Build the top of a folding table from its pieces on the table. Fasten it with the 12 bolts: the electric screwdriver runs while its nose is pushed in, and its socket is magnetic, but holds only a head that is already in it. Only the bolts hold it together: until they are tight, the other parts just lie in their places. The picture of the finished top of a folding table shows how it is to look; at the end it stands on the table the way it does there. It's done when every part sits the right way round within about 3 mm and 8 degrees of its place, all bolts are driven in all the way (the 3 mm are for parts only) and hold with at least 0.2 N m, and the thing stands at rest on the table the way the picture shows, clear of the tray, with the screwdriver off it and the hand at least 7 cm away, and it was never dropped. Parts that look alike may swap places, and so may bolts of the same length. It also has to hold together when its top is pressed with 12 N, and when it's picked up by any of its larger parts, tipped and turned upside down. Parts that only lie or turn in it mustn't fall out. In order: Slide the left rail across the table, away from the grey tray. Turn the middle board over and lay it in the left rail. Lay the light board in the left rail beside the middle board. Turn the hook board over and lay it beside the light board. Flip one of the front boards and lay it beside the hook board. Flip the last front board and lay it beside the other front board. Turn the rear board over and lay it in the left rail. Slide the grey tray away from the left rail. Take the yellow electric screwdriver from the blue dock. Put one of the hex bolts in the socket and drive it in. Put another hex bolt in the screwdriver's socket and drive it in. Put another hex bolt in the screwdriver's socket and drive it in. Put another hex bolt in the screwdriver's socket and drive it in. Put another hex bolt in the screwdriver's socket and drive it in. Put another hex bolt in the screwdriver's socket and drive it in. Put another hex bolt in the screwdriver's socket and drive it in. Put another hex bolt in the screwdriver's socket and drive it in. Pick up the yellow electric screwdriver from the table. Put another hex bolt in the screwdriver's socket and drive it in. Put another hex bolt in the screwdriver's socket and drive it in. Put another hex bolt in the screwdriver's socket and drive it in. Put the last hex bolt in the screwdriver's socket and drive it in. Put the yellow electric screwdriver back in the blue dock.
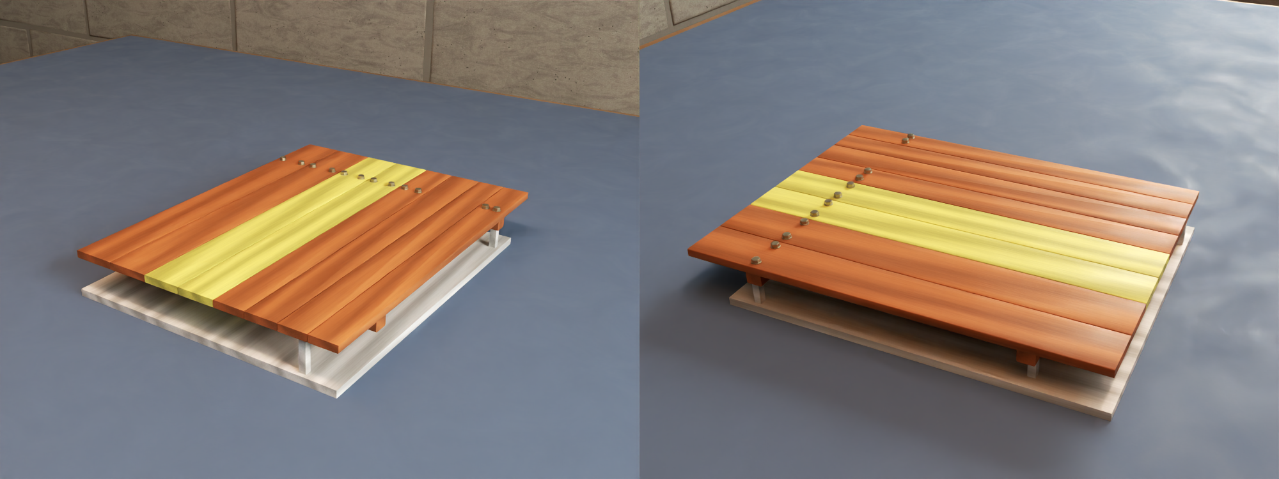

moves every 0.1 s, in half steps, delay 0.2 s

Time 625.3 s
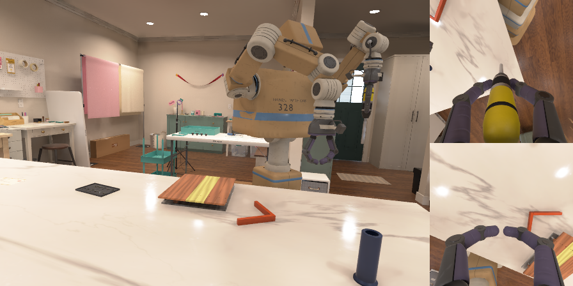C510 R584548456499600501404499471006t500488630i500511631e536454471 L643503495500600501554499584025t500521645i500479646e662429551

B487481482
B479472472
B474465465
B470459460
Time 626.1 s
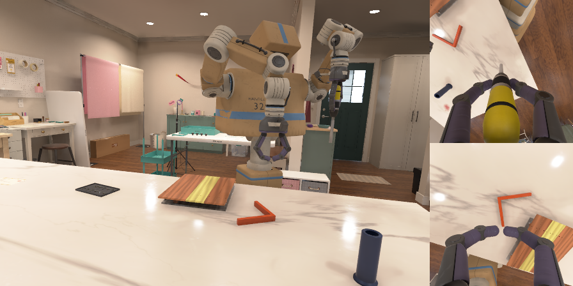C510 R542548462499600501401499485006t500488630i500511631e497454484 L607502493500600501565499576025t500521645i500479646e634429546

B484478479
B492489490
B496492494
B495485488
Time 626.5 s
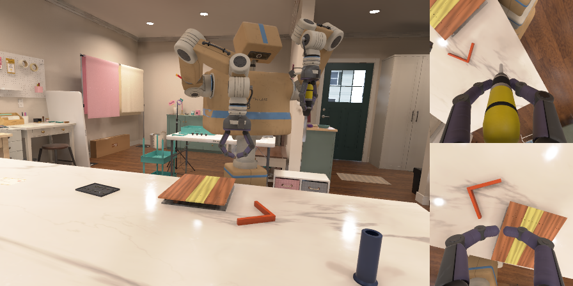C510 R517548469500600501400500494006t500488630i500511631e474454494 L584502493500600501572499570025t500521645i500479646e616429544

B490474478
B485464469
B482458464
B480452459
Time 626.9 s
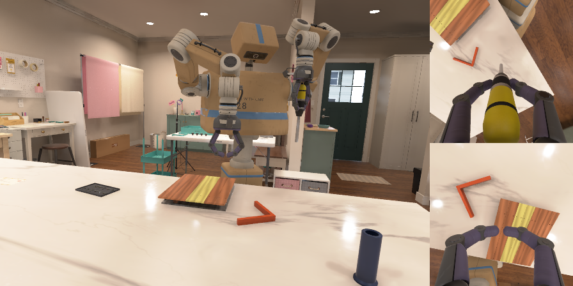C510 R510548470499600501400499497006t500488630i500511631e463454498 L578503492499600501574500568025t500521645i500479646e607429542

B480452459
B481455462
B484461467
B488471475
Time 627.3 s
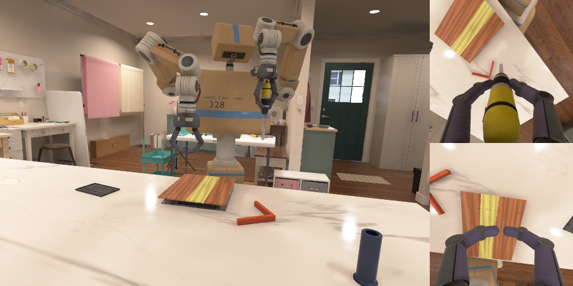C510 R476548479500600501400500508006t500488630i500511631e433454512 L546502494500600501581499559025t500521645i500479646e581429539

B492481484
B497491492
B498489490
B497477481
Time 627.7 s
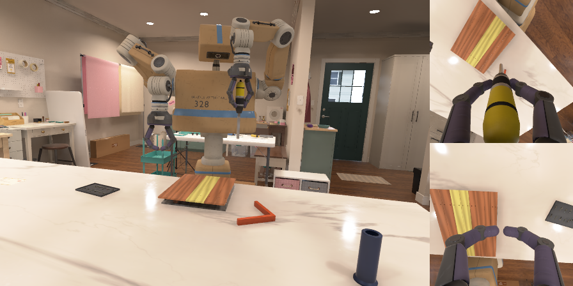C510 R451548488500600501401500517006t500488630i500511631e415454523 L522502497501600501586499552025t500521645i500479646e564429538

B495464471
B492454463
B491449458
B491447456
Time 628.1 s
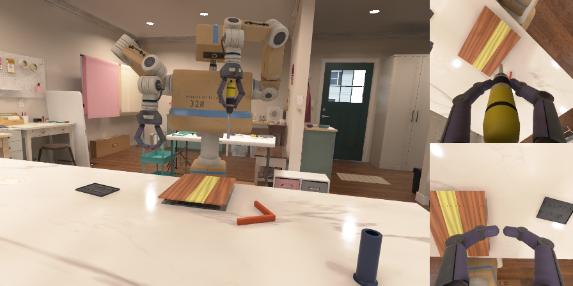C510 R437548492499600501403499522006t500488630i500511631e401454529 L508503497500600501589500546025t500521645i500479646e551429536

B492448457
B493455463
B494467472
B496479483
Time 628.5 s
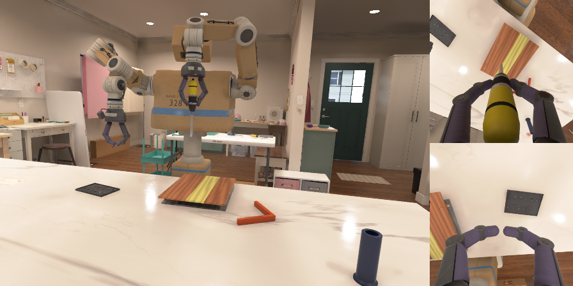C510 R401548506500600501406500534006t500488630i500511631e372454547 L472503502501600501594499535025t500521645i500479646e522429535

hold
hold
hold
R496498504
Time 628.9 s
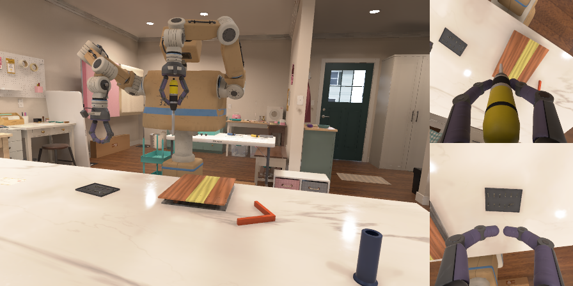C510 R387548513500600501408500540006t500488630i500511631e360454555 L457502505501600501595499530025t500521645i500479646e510429535

hold
hold
hold
hold
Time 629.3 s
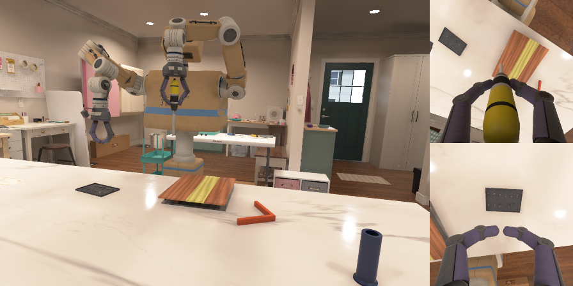C510 R387548513500600501408499540006t500488630i500511631e360454556 L458503505501600501596499530025t500521645i500479646e509429535

hold
hold
hold
hold
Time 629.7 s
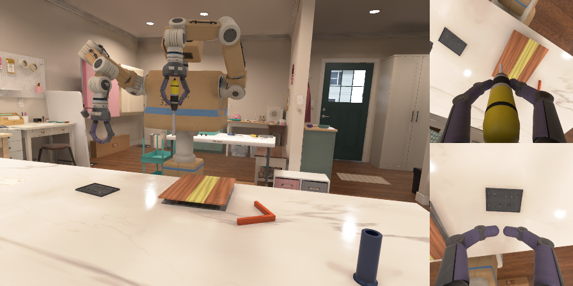C510 R387548513500600501408499539006t500488630i500511631e360454555 L458503505501600501595499530025t500521645i500479646e509429535

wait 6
R502502502 L502502502e495514492
R502516502e496532494 L502514502e495536480
R502532502e491554493 L502530502e492556477
R500544502e492564495 L500544502e492568479
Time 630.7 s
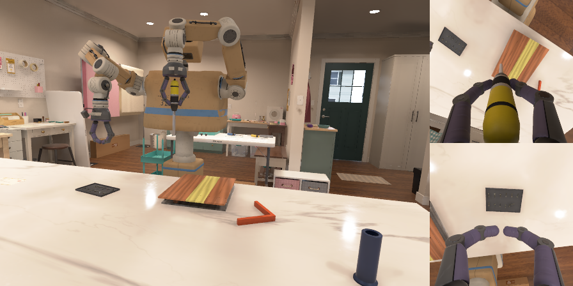C510 R387549513500600501408499539006t500488630i500511631e360454555 L458503505500600501595499530025t500521645i500479646e509430535

R500554504e494574494 L502554504e493572484
R500558504e493580492 L502560504e495570492
R500560504e494582494 L502560504e496570500
R500556502e496578494 L502556504e496568504
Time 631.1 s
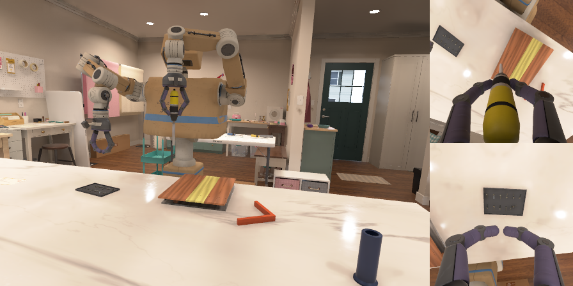C510 R387560513500600501408499540006t500488630i500511631e357467554 L458514504501600501595499530025t500521645i500479646e509443530

R502550502e498572496 L504548504e497564508
R502538502e498558498 L504536504e497552512
R502522502e500544500 L502522504e495538514
hold
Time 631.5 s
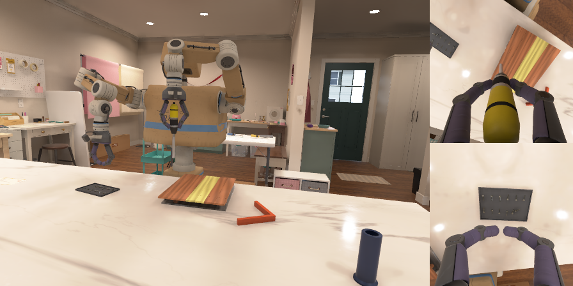C510 R387572513500600501408500540006t500488630i500511631e355483553 L458526505501600501595499530025t500521645i500479646e509455527

L502496504
hold
hold
hold
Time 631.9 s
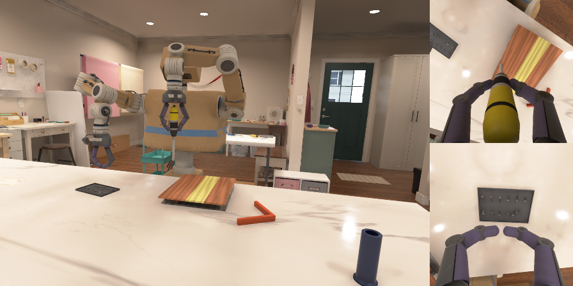C510 R387574513500600501408500539006t500488630i500511631e354488553 L458528505501600501595499530025t500521645i500479646e509458529

hold
hold
hold
hold
hold
hold
hold
hold
hold
hold
hold
hold
hold
hold
hold
hold
hold
hold
hold
hold
hold
hold
hold
hold
hold
hold
hold
hold
hold
hold
hold
hold
hold
hold
hold
hold
hold
hold
hold
hold
hold
hold
hold
hold
hold
hold
hold
hold
hold
hold
hold
hold
Li500533484
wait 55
R500498502500502500500
R500498504500512500500e504496500
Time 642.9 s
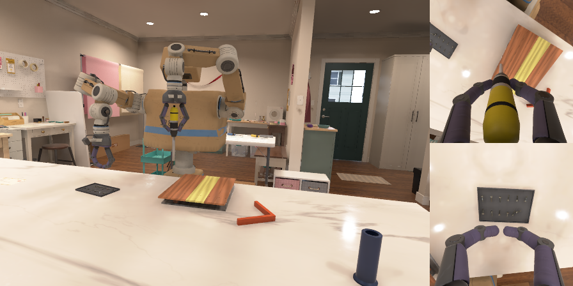C510 R387574513500600501408499539006t500488630i500511631e354488553 L458528505501600501595499530025t500521645i500479646e509458529

R498500504500526500500e506488500
R496502504498546502500e506488500
R494506504498566502500
R494510506498582502500
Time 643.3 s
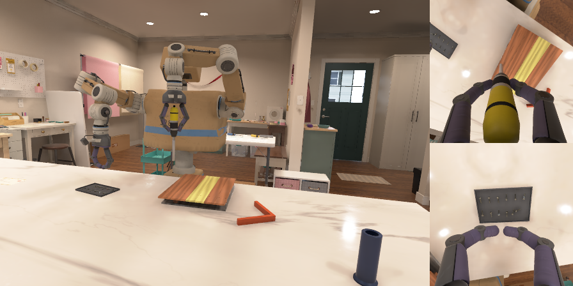C510 R387574513500600501414499552006t500488630i500511631e354487553 L458528505501600501595499530025t500521645i500479646e509458529

R490512505498594502500e500506498
R490512505498598502500
R492510505498600502500e504510496
R492512507500600502500e506508496
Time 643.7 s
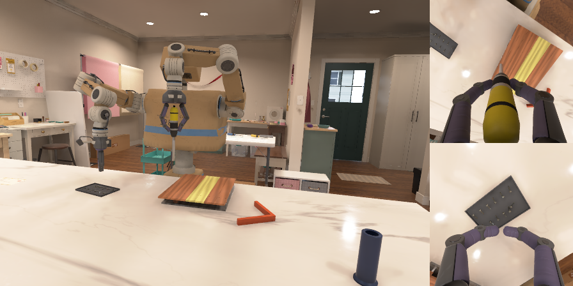C510 R385577512499600500460499592006t500488630i500511631e354487553 L458528505501600501595499530025t500521645i500479646e509458528

R490512505500600502500
R490510505500598504500e506510494
R490510507502600504500
R492510505502600502500e502516494
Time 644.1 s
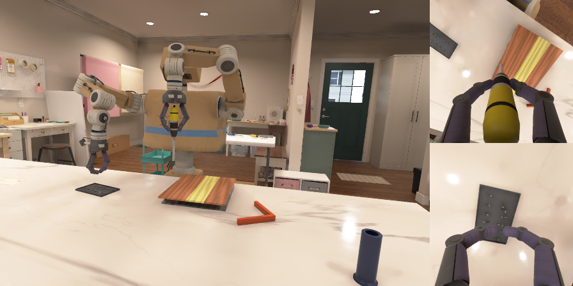C510 R382580511498600502532499595006t500488630i500511631e354489553 L458528505501600501595499530025t500521645i500479646e509459529

R490512505502598502500e502510496
R490512505502600502500
R490510505502598502500e492520501
R490510507502600500500e492512503
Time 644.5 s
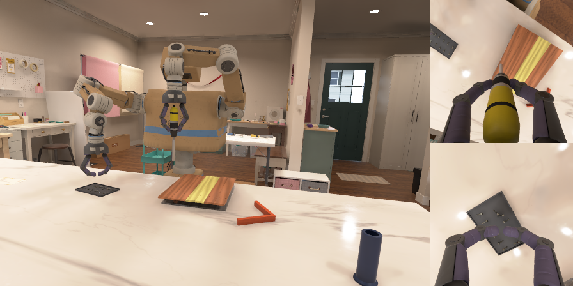C510 R377583511498600505588499548006t500488630i500511631e354491552 L458528505501600501595499530025t500521645i500479646e509458529

R490512507502598500500
R490510505502600500500
R490512507502598500500
R490512505502600498500e479514512
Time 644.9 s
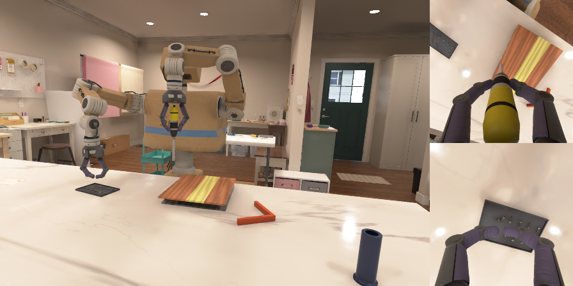C510 R374586513502600506599499486006t500488630i500511631e351495553 L458528505501600501595499530025t500521645i500479646e509459529

R490512507502594498500
R490508507502588498500
R494508506500574498500e481518511
R496506504500554500500 Le498500496
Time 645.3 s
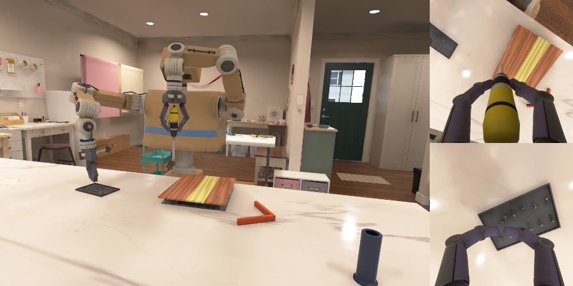C510 R371590516508600504558499419006t500488630i500511631e346499556 L458528505501600501595499530025t500521645i500479646e509459529

R498502502500538500500
R500502504500518500500
R500494500
R502496502
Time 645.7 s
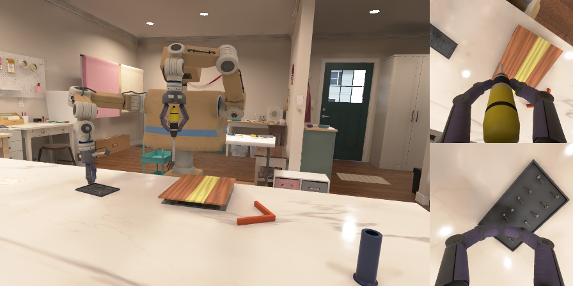C510 R370591517510600502527499404006t500488630i500511631e342503558 L458529505501600501595499530025t500521645i500479646e509459528

hold
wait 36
R502500502
R502510502500498500500
R502516502
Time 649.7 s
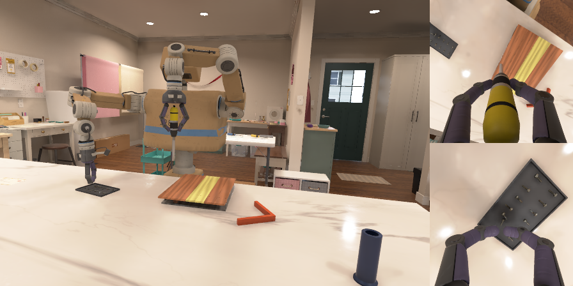C510 R370591517510600501525499403006t500488630i500511631e341503559 L458528505501600501595499530025t500521645i500479646e509458528

R502516502500498500500
R502514502
R502510502
R502506502
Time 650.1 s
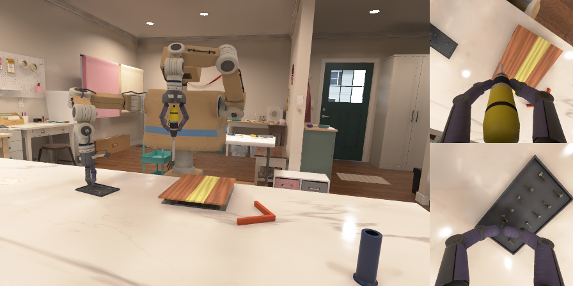C510 R370594517510600502526499403006t500488630i500511631e342505558 L458528505501600501595499530025t500521645i500479646e509458528

R502502502e508496493
Le496502500
hold
R502500502t500502500i500498499
